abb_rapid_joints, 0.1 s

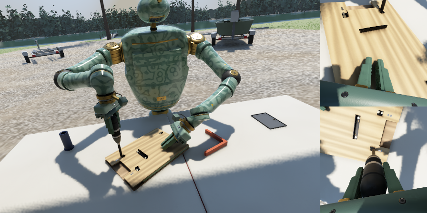R joints 82 46 -70 100 121 -122 33, 514 -245 170, 1 1 -100, 86 -50 0, 35. L joints 69 23 -87 80 115 -40 136, 507 -52 36, 3 -79 -61, -100 -4 0, 10. Torso joints 279. Base. Camera 1126 -124 534, -89 10 -44, 15 98 -9
T_ROB_R: MoveAbsJ [82.3,46.4,-69.5,99.9,121.4,-122.1,32.7], vmax, fine, tool0;
T_ROB_R: g_MoveTo 35.3;
T_ROB_L: MoveAbsJ [68.6,23.1,-87.0,79.9,114.6,-40.0,136.2], vmax, fine, tool0;
T_ROB_L: g_MoveTo 9.7;
Set_torso [279.0];
Set_base [0.0,0.0,0.0];

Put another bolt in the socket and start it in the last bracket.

T_ROB_R: MoveAbsJ [82.1,46.3,-69.5,99.9,121.0,-121.9,32.5], vmax, fine, tool0;
T_ROB_R: g_MoveTo 0.4;
T_ROB_L: MoveAbsJ [68.5,22.9,-87.2,79.4,114.5,-40.2,136.3], vmax, fine, tool0;
T_ROB_L: g_MoveTo 9.9;
Set_base [0.1,0.2,0.0];
